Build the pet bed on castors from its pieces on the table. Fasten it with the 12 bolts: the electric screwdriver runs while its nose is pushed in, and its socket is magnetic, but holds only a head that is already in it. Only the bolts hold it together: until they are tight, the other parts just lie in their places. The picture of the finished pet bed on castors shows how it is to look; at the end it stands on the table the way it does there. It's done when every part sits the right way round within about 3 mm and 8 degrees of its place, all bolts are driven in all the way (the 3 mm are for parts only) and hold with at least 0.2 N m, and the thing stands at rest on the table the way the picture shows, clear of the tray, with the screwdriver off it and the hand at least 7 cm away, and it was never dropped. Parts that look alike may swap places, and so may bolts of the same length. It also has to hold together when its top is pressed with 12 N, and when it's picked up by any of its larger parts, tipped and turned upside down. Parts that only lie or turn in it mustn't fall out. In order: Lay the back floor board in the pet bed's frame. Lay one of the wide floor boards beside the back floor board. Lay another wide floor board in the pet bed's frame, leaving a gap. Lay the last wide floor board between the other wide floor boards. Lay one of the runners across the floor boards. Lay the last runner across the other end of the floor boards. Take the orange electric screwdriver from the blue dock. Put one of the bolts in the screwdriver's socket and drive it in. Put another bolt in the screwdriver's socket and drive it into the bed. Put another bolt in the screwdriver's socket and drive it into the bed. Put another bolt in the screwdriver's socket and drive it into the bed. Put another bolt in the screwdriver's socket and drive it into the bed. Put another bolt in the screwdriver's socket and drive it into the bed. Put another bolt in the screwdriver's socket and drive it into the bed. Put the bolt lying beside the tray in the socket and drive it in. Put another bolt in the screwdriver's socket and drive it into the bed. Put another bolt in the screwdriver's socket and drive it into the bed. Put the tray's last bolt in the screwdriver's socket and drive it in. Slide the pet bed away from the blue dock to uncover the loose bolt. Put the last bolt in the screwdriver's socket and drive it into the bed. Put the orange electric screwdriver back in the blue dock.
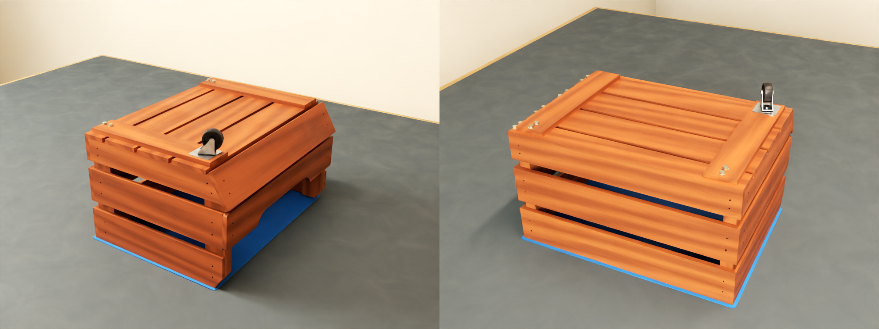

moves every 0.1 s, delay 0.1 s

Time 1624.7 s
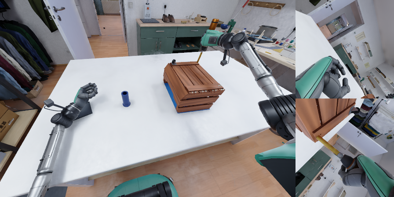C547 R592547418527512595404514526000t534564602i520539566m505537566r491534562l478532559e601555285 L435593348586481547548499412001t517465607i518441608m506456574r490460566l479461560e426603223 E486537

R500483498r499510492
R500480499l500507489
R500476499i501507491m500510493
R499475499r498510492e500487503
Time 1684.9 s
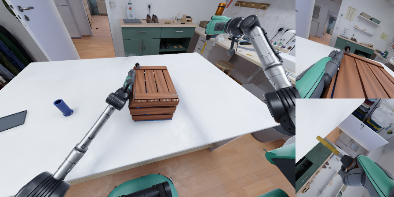C547 R592533418527512595404514526000t534564602i520539566m505538566r490534562l478532559e601549287 L495593359571546553550520415028t551395574i527358596m505347603r482355598l460377585e433598241 E486537

L512504502i499501503m500499498
Ri500508491 L511503502i500500501
Rm500510492r499510493 L510503501
L510503501i500499499m499499497
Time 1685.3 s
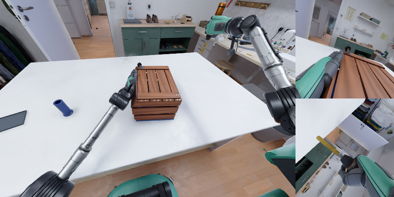C547 R592533418527512595404514526000t534564602i520539566m505538566r490534562l478532559e601549287 L497593360571546553550520416027t551395574i527358598m505348604r482355598l460377585e436598242 E486537

L510503501m499499496
L511503501m499498495
L511503502m500496493
L511503503m500501500
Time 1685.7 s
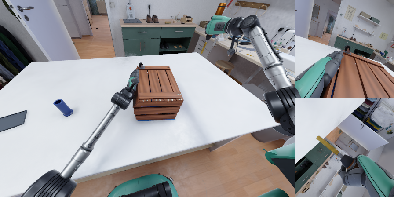C547 R592533418527512595404514526000t534564602i520539566m505537566r491534562l478532559e601549287 L500593360572546552549520415029t551395574i527356596m504346599r482355598l460377585e437598242 E486537

Rr499510492 L511503503m500501502
L510503501m500501503
L510503501m500500502
L510503501
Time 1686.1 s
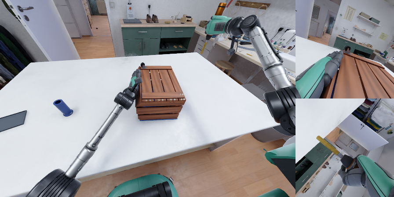C547 R592533418527512595404514526000t534564602i520539566m505537566r491534562l478532559e601549287 L502593361571546553550520416029t551395574i527356597m504345601r482355598l460377585e440598243 E486537

Rm500510493 L510503502
L511503502
L511503502
L512503502
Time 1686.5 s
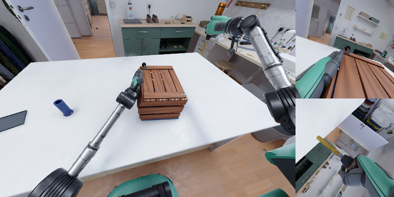C547 R592533418527512595404514526000t534564602i520539566m506538566r491534562l478532559e601549287 L504593361571546553550520416029t551395574i527356596m504346602r482355598l460377585e442598243 E486537

L512504502e511501500
L511503502
L511504502m500500499e508500501
L511504501m500501500e507499502
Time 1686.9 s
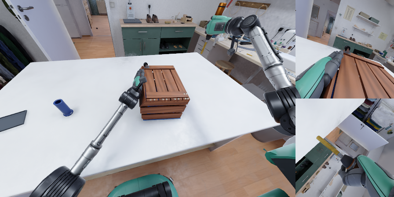C547 R592533417527512595404514526000t534564602i520539566m506538566r491534562l478532559e601549287 L507593362571546553550520416029t551395574i527356596m504346601r482355598l460377585e443597245 E486537

L511503501
L512503502e508499502
L512503502m501500500e506498503
L512503502m500500501
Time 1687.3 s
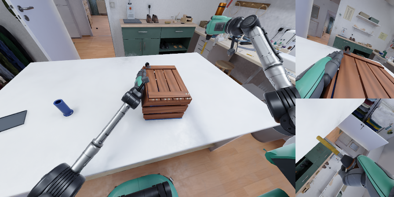C547 R592533418528512595404514526000t534564602i520539566m506538566r491534562l478532559e601549287 L510593362571546553550520416029t551395574i527356596m504347601r482355598l460377585e442596247 E486537

L511503502m500501502e507499502
L511503502m500501501
Ri501507490 L511503501
L511503501e509500501
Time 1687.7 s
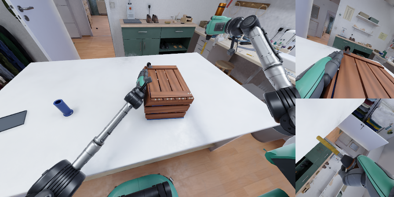C547 R592533418527512595404514526000t534564602i520539566m506538566r491534562l478532559e601549287 L512593362571546553550520416029t551395574i527356596m504347601r482355598l460377585e443595248 E486537

L511503501t500500501m500501501
L511503501m500500501e505498503
L512503502m500501502
L511504502t499500500m500501501e505497504
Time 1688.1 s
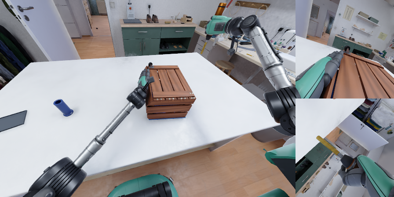C547 R592533418527512595404514526000t534564602i520539566m506538566r491534562l478532559e601549287 L514593363571546553550520416029t551395575i526356596m504346601r482355598l460377585e443594250 E486537

L511504502t500501500m500501501
L510504502e505498504
L510503501t501500500e503497504
L509503501
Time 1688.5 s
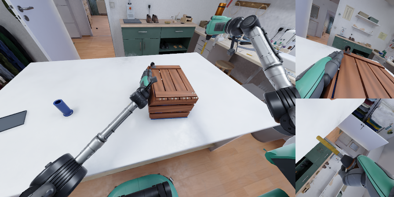C547 R592533418527512595404514526000t534564602i520539566m506538566r491534562l478532559e601549287 L517593363571546553550520416029t551395575i526356596m504347602r482355598l460377585e442592252 E486537

L510503501e505497504
L510503501t500500499
L510503502t499500499e505497504
L511503502t499499499e505497505
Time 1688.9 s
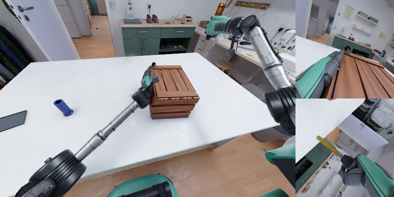C547 R592533418527512595404514526000t534564602i520539566m506538566r491534562l478532559e601549288 L519593364571546553550520416028t551395574i526356596m504346602r482355598l460377585e443590254 E486537

L511503501
L511503501e506497504
Ri500508491 L511503501t500501501
L511503502t499501501e506495505
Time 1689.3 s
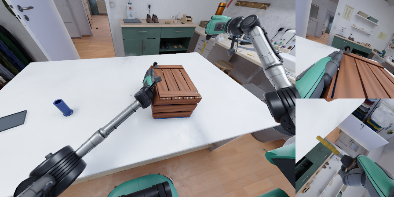C547 R592533418528511595404514526000t534564602i520539566m506538566r491534562l478532559e601549287 L522593364571546553550520416028t551394574i526356596m504346602r482355598l460377585e442588257 E486537

L511503502
L511503501t501500500e505496505
L511503501t501500500
L511503501e506495505
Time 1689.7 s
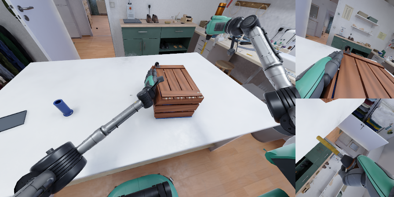C547 R592533418527512595404514526000t534564602i520539566m506538566r491534562l478532559e601549287 L524593365571546553550520416028t551395574i527356596m504346602r482355598l460377585e443586259 E486537

L511503501
Rl501507488 L511503501e506495505
Rr498510492 L511503501
L511503502e507495505
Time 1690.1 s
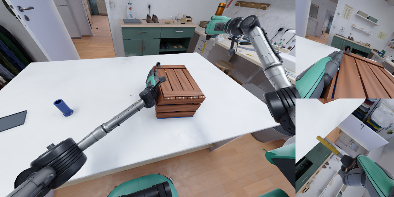C547 R592533418527512595404514526000t534564602i520539566m506538566r491534562l478532559e601549287 L526593365571546553550520416029t551395574i527356596m504346602r482355598l460377585e443584261 E486537

L510503501
L508503500
hold
Rl501507489
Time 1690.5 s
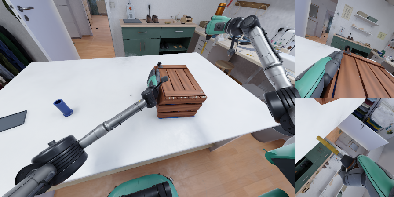C547 R592533418527512595404514526000t534564602i520539566m506538566r490534562l478532559e601549287 L528593365571546554550520416028t551395574i527356596m504346602r482355598l460377585e444583262 E486537

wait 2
Rl500507489
Rr499510493
Le503499501
hold
L504502500e500497503
L502501499m500501501
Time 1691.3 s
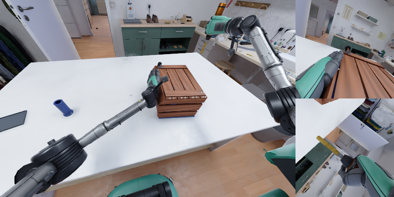C547 R592533418527512595404514526000t534564602i520539566m506538566r490534562l478532559e601549287 L528593365571546554550520416028t551395574i527356596m504346602r482355598l460377585e443582263 E486537

Ri501507490 L499500499e496496503
L494498498
L487495496
L479490495t502501501m500499499e478499497
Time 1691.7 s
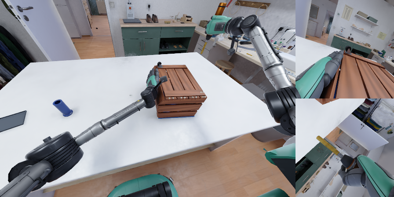C547 R592534418527512595404514526000t534564602i520539566m506538566r490534562l478532559e600549287 L524592364571546554551521416028t551395574i526356597m504347602r482355598l460377585e438581263 E486537

L472487495t504501500
Rr499510492 L468486495t504501500
L468486494
L469486494t501500500
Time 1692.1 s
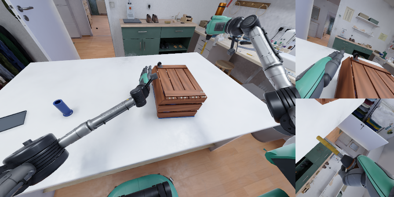C547 R592534418527512595404514526000t534564602i520539566m506538566r491534562l478532559e601549287 L512587362570546555551521417030t555396575i526356597m504346602r482355598l460377585e427580261 E486537

L470486495
L476489496
L484493497t501500500
Ri500508491 L492496498
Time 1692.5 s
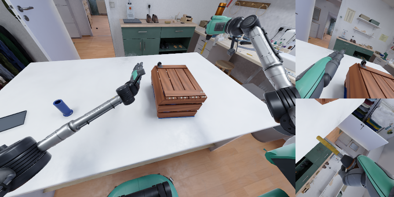C547 R592534418527512595404514526000t534564602i520539566m506538566r491534562l478532559e601549287 L502583361570546555551521417030t556396575i526356597m504346602r482355598l460377585e418579258 E486537

Lt499500500
Rm499509492 Lt497499500
hold
Rl501508490 Lt496499500
Lt501500500
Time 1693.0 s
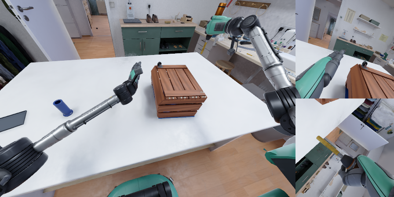C547 R592534418527512595404514526000t534564602i520539566m505537566r491534562l478532559e601549287 L502582361570546554551521417029t554395575i526356597m504346602r482355598l460377585e418579258 E486537

hold
Rm500510493
hold
Rl499509489
hold
hold
hold
hold
Rr499510493
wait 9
Ri501507490
Rl500509488
hold
Rr499510492
hold
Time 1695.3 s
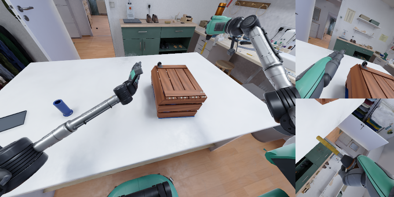C547 R592534418527512595404514526000t534564602i520539566m505538566r490534562l478532559e601549287 L502582361570546554551521417030t555396574i526356597m504346602r482355598l460377585e418579258 E486537

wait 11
Rr498510492
Ri500508491m500510493
hold
hold
hold
hold
hold
hold
Rr499510492
hold
hold
hold
hold
hold
hold
hold
Rl499508488
hold
hold
hold
Ri501507490
hold
hold
Rl500509488
hold
Rr499510493
hold
hold
L499498499
L499495499
L500490500
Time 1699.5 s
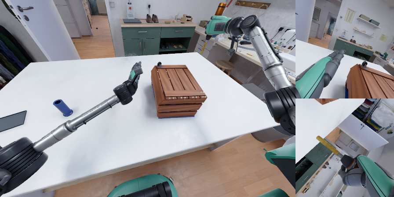C547 R592534418527512595404514526000t534564602i520539566m506538566r491534562l478532559e601549287 L501582360570546554551521417030t555396574i526356597m504346602r482355598l460377585e417578258 E486537

L500487500
L500487499
Ri500508491 L499490499
L500493499
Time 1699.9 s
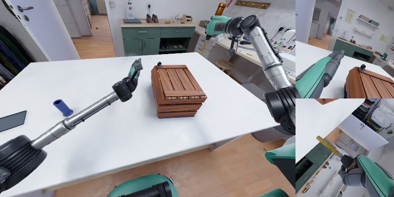C547 R592534418527512595404514526000t534564602i520539566m506538566r491534562l478532559e601549287 L501577360570546554551521417030t555396574i526356597m504346602r482355598l460377585e417577259 E486537

Rm500509492 L500497500
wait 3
Rr499510492
hold
hold
Lt501500500
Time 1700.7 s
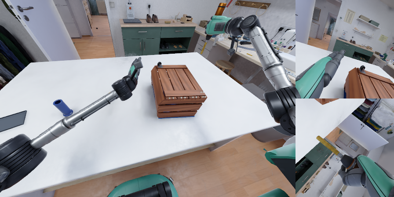C547 R592534418527512595404514526000t534564602i520539566m506537566r491534562l478532559e601549287 L502576361570546554551521417030t556396574i526356597m504346602r482355598l460377585e417577259 E486537

Rm499510493 Lt513510505i498506506m500510510r500502502
Lt523533521i494517517m499551525r501525518l501510509
Lt513563539i491527522m500595506r504576517l507547519
Lt478586545i491527519m502595465r507598481l516577498
Lt440587530i494523512m503558452r506574452l517569469
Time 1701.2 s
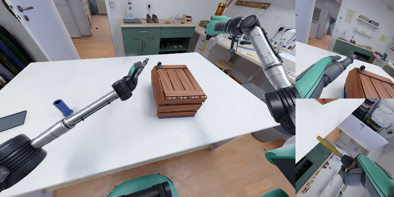C547 R592534418527512595404514526000t534564602i520539566m505537566r491534562l478532559e601549287 L502577361570546554551521417028t572453611i518381618m504439611r486429615l460427603e417577259 E486537

Rm500510493l500509489 Lt445558512r504531455l519535458
Lt469530499l508506474
Li500502501m500501495l500501492
Lt495503499m500500496r500500496l501499497
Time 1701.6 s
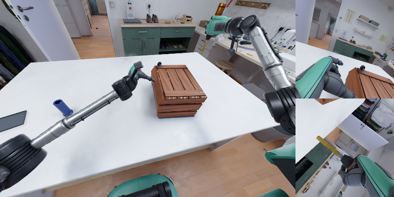C547 R592534418527512595404514526000t534564602i520539566m505538566r491534562l478532559e601549287 L502576361570546554551521417071t519512623i515394623m506456577r490460570l478461561e417577259 E486537

Ll501500498
hold
L499500499t499498501i500503501
L495504499498501503500t500492501i500508502
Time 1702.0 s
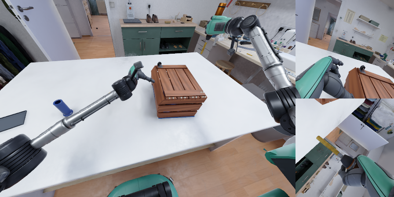C547 R592534418527512595404514526000t534564602i520539566m505538566r491534562l478532559e601549287 L501577361570546554551521417071t515512623i515395624m506456574r490460567l479461559e417577259 E486537

L490510500495503507500t500488501i500511501e488487503
L482519502492505513500t500487501i500512500
L474527503488507518500i500511494
L470533503486508521500i500513486
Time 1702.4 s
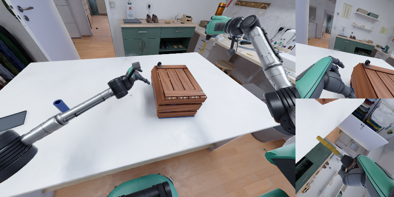C547 R592534418527512595404514526000t534564602i520539566m505538566r491534562l478532559e601549287 L494585361564563544542519411049t515497626i515410624m506456574r490460567l479461559e411569261 E486537

L469534503485508522500t500499497i501512483e487469509
Ri501507490 L469535503485508522500t500495493i501510488
L469534503485509522500t500490486i501510495
L471535503485509522500t500489483i501510499
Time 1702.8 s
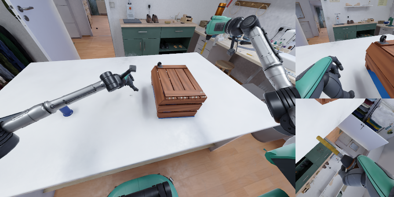C547 R592534418527512595404514526000t534564602i520539566m505538566r491534562l478532559e601549287 L481601362545587521526510404035t516491619i516425608m506456574r490460567l479461559e408559264 E486537

L473532503486508521500t501490488i502512500
L480524502490506516500t501490494i501512500
L487515501493504511500t501490498i500505500
Rr498510493 L493508499t501489499i500505500
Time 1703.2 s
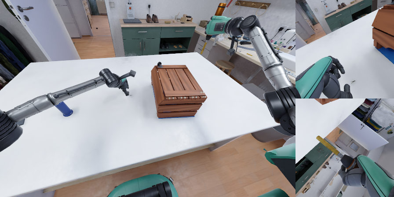C547 R592534418528512595404514526000t534564602i520539566m505538566r491534562l478532559e601549287 L471612362524597504516500401015t516478607i518439608m506456574r490460567l479461559e412555268 E486537

Lt501492500
Lt501492500
Lt500496500
L500499500t500498498i501506497m500500499r500500498l500500499
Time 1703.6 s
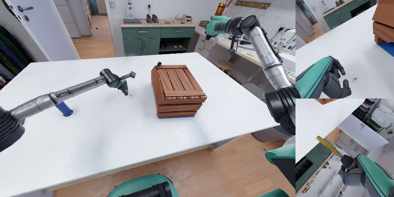C547 R592534418527512595404514526000t534564602i520539566m505538566r490534562l478532559e601549287 L471613362523597503516499401004t517468607i518441608m506456574r490460567l479461559e412555268 E486537

Lt501492495i503513493m500500497r500500497l500500498
Lt502487492i503515490r500500497l501500497
Rr499510493 Lt501489495i501509495m500500497r500500498
Lt501496503i499502503m500500499
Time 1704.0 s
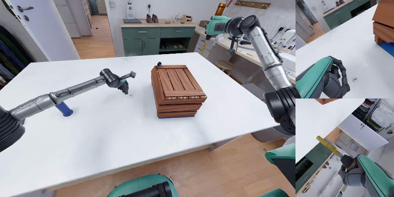C547 R592534418527512595404514526000t534564602i520539566m505538566r490534562l478532559e601549287 L471613362523597503516499401000t518461602i521450603m506456571r490460563l479461557e412555268 E486537

Ri500508491 Lt502513517i497485517m500500501r500500501l500500501
Rr499510492 Lt498533521i496459522m500500503r500500502l500500502
Lt498539516i495455516m500500503
Lt498528506r500500502l500500502
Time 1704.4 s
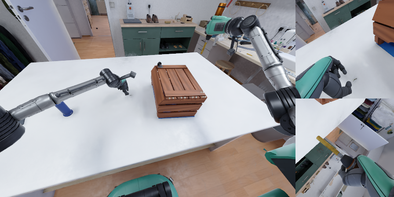C547 R592534418527512595404514526000t534564602i520539566m505538566r491534562l478532559e601549287 L471613362523597503516499401038t517489624i516415626m506456573r490460565l479461558e412555268 E486537

Lt498515500r500499501
hold
hold
hold
hold
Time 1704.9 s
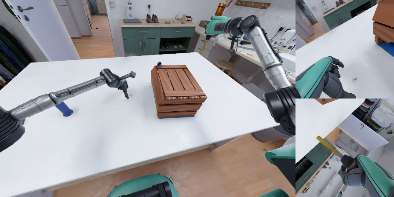C547 R592534418527512595404514526000t534564602i520539566m505538566r491534562l478532559e601549287 L471613362523597503516499401058t515503624i515404626m506456574r490460566l479461559e412555268 E486537

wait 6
Lt500493500i500504500
Lt500490497i500510495
Lt500487490i500511491
Lt500487483i500511485
Ri501507490 Li501510486
Rm500509492 Lt501490491i502510491
